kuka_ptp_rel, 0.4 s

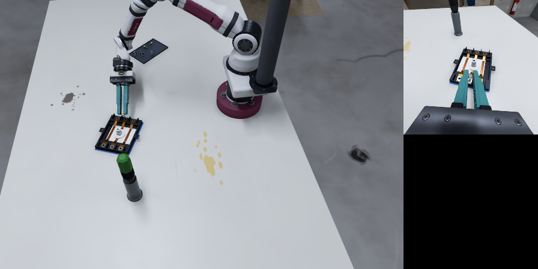R joints 22 58 93 37 80 14, 428 35 817, 11 83 -55, 98 -19 -8, 10. Camera 275 837 1661, -10 -61 -78, -99 15 1

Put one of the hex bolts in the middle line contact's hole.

PTP_REL {A1 0.01, A2 0.95, A3 -0.35, A4 0.09, A5 0.30, A6 -0.27}
GRIP(0.0)
